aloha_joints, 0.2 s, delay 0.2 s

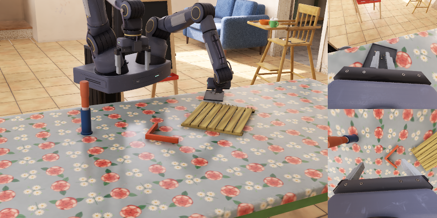R joints 16 14 2 93 -21 69 13, 433 -372 1022, 0 0 -100, 34 94 0, 110. L joints -15 73 -16 77 -33 85 -17, 419 241 793, -55 61 -57, 74 67 0, 16. Torso joints 508. Base. Camera 1514 -1470 1446, -60 72 -36, 76 65 2
[-0.264, 1.278, -0.282, 1.345, -0.575, 1.488, -0.300, 0.15, 0.282, 0.252, 0.036, 1.620, -0.370, 1.199, 0.221, 1.00, 0.508, 0.000, 0.000, 0.000]

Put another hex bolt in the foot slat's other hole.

[-0.261, 1.286, -0.282, 1.341, -0.576, 1.482, -0.297, 0.15, 0.282, 0.253, 0.036, 1.620, -0.370, 1.199, 0.221, 1.00, 0.508, 0.000, 0.000, 0.000]
